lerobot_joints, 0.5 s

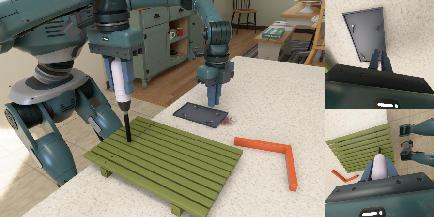R joints 89 36 -75 107 -86 103 -19, 424 -125 187, 1 0 -100, -100 0 -1, 33. L joints 92 33 -106 85 -87 76 31, 516 167 42, 0 0 -100, 34 94 0, 10. Torso joints 305. Base. Camera 780 -465 394, -52 71 -48, 82 57 -4
{"right_j1.pos": 89.3, "right_j2.pos": 36.0, "right_j3.pos": -75.4, "right_j4.pos": 107.1, "right_j5.pos": -86.4, "right_j6.pos": 103.4, "right_j7.pos": -18.7, "right_grip.pos": 30, "left_j1.pos": 91.8, "left_j2.pos": 33.1, "left_j3.pos": -105.5, "left_j4.pos": 85.1, "left_j5.pos": -87.0, "left_j6.pos": 75.7, "left_j7.pos": 31.4, "left_grip.pos": 9, "t1.pos": 305.0, "forward.pos": 0.0, "left.pos": 0.0, "turn_left.pos": 0.0}

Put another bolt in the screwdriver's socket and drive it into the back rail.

{"right_j1.pos": 88.9, "right_j2.pos": 36.1, "right_j3.pos": -75.6, "right_j4.pos": 107.3, "right_j5.pos": -86.9, "right_j6.pos": 103.1, "right_j7.pos": -18.7, "right_grip.pos": 0, "left_j1.pos": 91.8, "left_j2.pos": 33.0, "left_j3.pos": -105.5, "left_j4.pos": 85.0, "left_j5.pos": -87.0, "left_j6.pos": 75.8, "left_j7.pos": 31.4, "left_grip.pos": 9, "t1.pos": 304.7, "forward.pos": 0.0, "left.pos": 0.0, "turn_left.pos": 0.0}
